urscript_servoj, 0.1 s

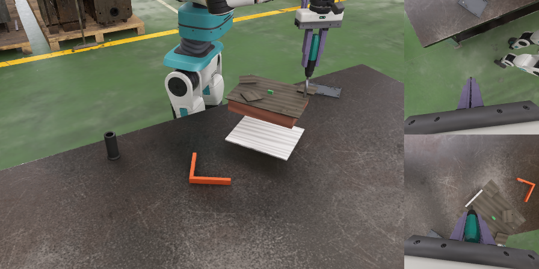R joints 98 46 -85 69 -89 102 83, 557 -351 312, 1 0 -100, -86 -51 0, 27. L joints 67 73 -54 110 -92 106 -15, 399 390 263, 0 1 -100, -76 -65 0, 2. Torso joints 409. Base. Camera 673 -1458 802, -33 73 -59, 91 41 0
servoj([1.7082, 0.7948, -1.4764, 1.1972, -1.5566, 1.7815, 1.4457]) # right
rq_move(201) # right
servoj([1.1726, 1.2825, -0.9444, 1.9214, -1.6015, 1.8438, -0.2635]) # left
rq_move(252) # left
set_torso([0.409])
set_base([0.000, 0.000, 0.0000])

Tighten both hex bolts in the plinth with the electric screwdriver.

servoj([1.7275, 0.7968, -1.5123, 1.2000, -1.5354, 1.7650, 1.3297]) # right
rq_move(255) # right
servoj([1.1789, 1.2789, -0.9420, 1.9184, -1.5989, 1.8524, -0.2628]) # left
rq_move(255) # left
set_torso([0.406])
set_base([0.000, 0.000, 0.0002])
